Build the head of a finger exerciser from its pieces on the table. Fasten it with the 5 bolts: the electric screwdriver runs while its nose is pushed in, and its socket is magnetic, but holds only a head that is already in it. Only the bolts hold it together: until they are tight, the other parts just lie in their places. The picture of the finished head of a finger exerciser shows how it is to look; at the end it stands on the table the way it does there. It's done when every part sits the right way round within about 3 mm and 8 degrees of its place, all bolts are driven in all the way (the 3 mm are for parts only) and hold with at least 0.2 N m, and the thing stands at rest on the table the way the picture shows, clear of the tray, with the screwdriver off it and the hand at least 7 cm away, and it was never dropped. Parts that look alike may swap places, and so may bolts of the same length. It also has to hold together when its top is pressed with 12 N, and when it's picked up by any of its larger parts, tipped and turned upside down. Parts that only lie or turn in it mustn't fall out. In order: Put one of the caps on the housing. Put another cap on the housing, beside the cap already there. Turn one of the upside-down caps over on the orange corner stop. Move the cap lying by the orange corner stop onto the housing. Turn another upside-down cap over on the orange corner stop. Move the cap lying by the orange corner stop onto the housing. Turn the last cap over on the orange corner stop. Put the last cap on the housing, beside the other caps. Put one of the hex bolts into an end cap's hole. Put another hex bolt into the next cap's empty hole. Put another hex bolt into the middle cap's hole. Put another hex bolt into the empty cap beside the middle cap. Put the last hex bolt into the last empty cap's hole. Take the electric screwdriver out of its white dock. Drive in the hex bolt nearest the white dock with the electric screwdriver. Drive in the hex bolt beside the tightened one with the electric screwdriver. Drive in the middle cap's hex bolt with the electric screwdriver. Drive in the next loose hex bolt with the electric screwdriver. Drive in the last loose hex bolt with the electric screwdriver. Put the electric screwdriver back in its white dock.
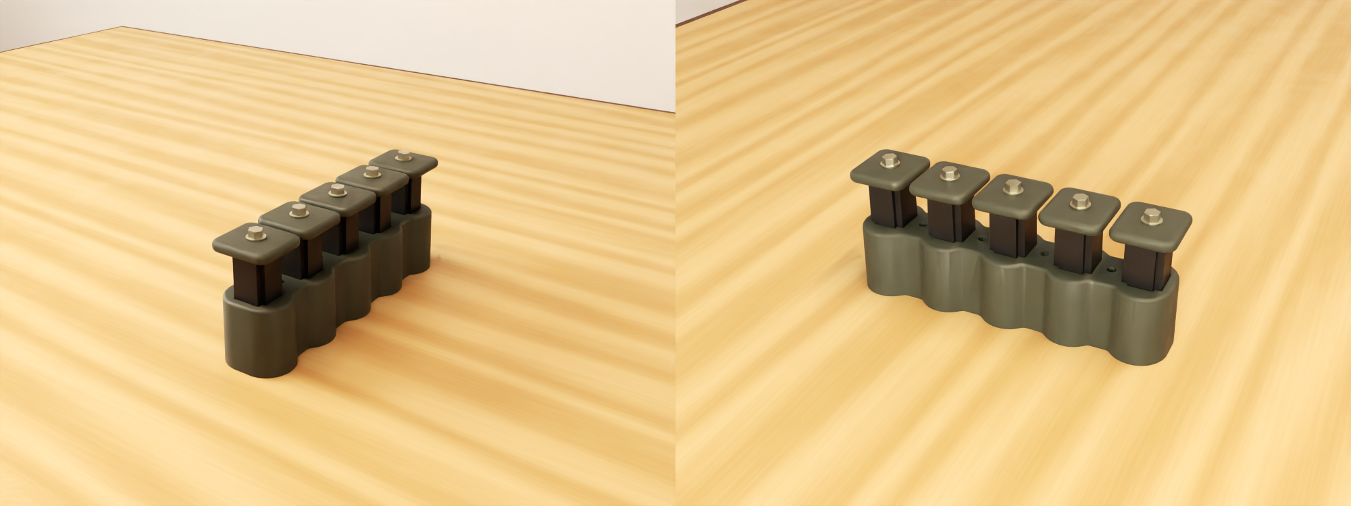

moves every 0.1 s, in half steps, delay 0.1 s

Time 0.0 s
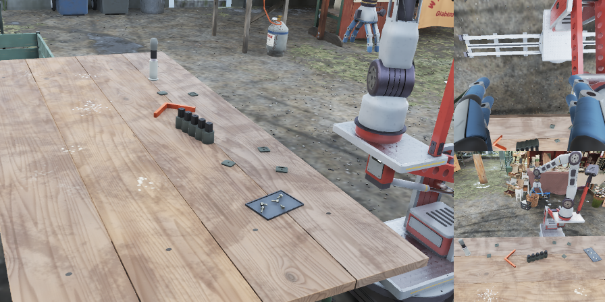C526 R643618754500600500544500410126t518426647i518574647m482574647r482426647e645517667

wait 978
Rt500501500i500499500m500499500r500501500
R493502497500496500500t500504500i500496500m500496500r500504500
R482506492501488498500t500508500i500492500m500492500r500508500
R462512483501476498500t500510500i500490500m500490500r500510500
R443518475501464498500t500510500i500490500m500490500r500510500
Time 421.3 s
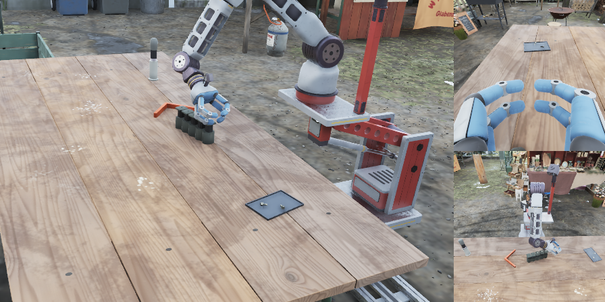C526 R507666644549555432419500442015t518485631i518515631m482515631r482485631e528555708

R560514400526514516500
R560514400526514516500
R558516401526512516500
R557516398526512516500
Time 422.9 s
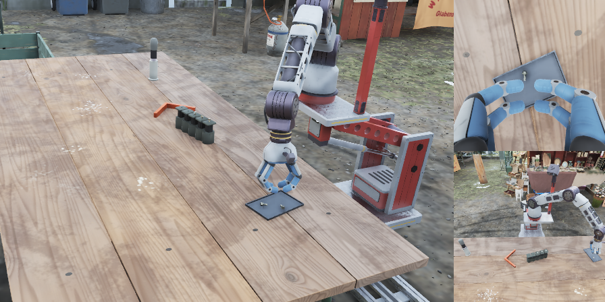C526 R554687565504599487404500473015t518485631i518515631m482515631r482484631e576577649

R514514473508502501500
hold
hold
hold
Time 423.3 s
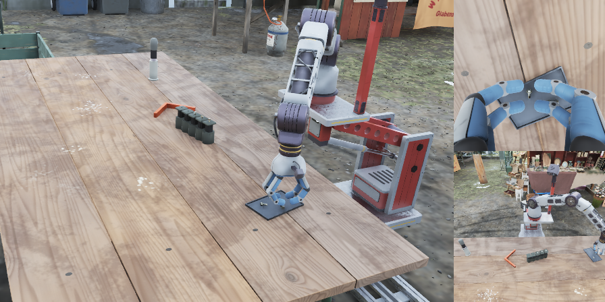C526 R556689561503600492403501475015t518485631i518515631m482515631r482484631e577583646

hold
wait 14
R501504498
R502508496500502500500
R502514495
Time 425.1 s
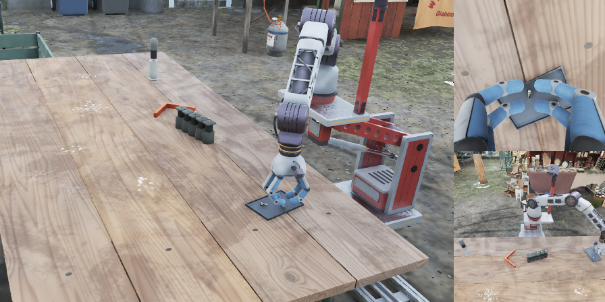C526 R556689561503600492403501474015t518485631i518515631m482515631r482484631e577583646

R501518492
R502522490
R501522492
R502516496
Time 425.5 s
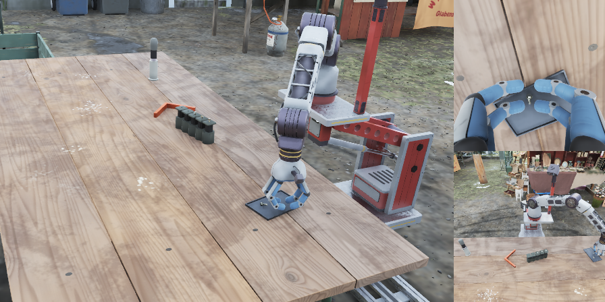C526 R557693559503600492403501475015t518485631i518515631m482515631r482484631e577586644

R501512498
R501508498
R500506500
R500502500
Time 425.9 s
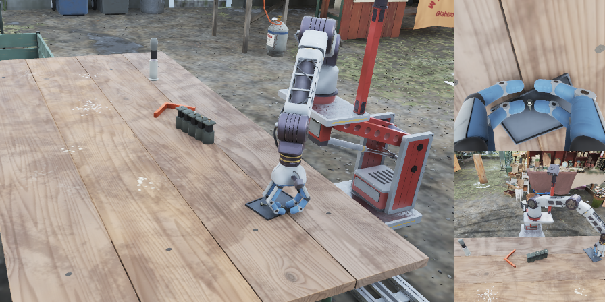C526 R557696558503600492403501475015t518485631i518515631m482515631r482484631e577589644

hold
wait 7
Rt500502500i500498500m500498500r500502500
Rt500505500i500495500m500495500r500505500
Rt500505500m500495500
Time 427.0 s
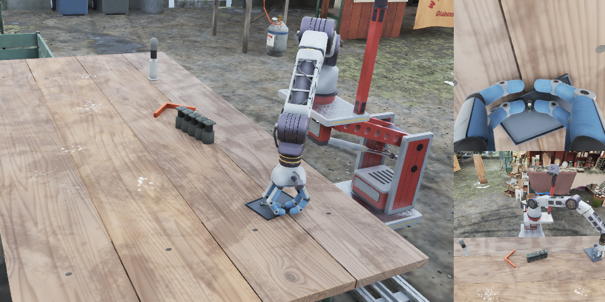C526 R557696558503600492403501475013t518486631i518515631m482514631r482485631e577589644

Rt500504500i500495500m500495500r500505500
Rt500503500i500495500m500497500r500502500
Rt500503500i500495500m500500499r500500499
Rt500504500i500495500m500500499r500500499
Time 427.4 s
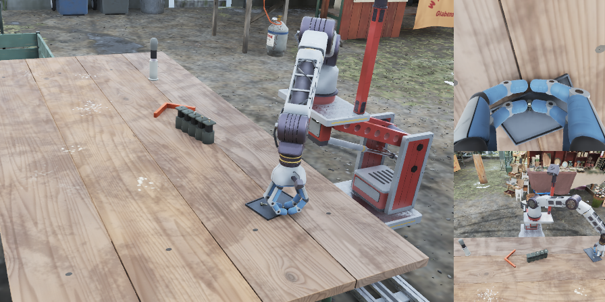C526 R557696558503600492403501475002t518491631i518508631m482511631r482489631e577589644

Rt500504500
Rt500500499i500498499m500497499r500503499
Rt500501497i500495496m500494497r500506497
Rt500502497i500494496m500493497r500507497
hold
Rm500493496
hold
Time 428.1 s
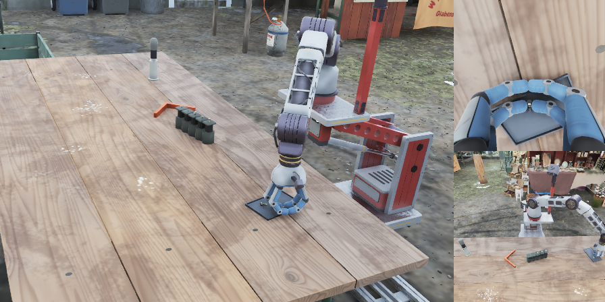C526 R557696558503600492403501475000t518493630i518505630m482511631r482489631e577589644

Rm500493496
R500498500
hold
R500494500
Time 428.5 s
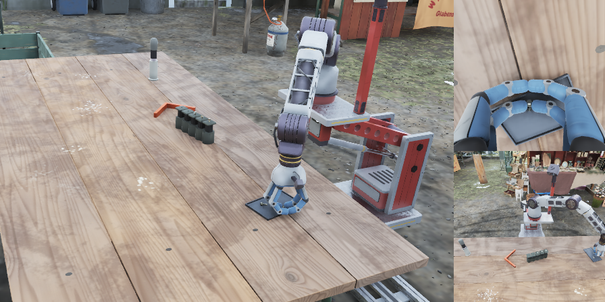C526 R557696558503600492403501475000t518493630i518505630m482511631r482488631e577589644

R500490500
R500482500
R500478500
R500476500
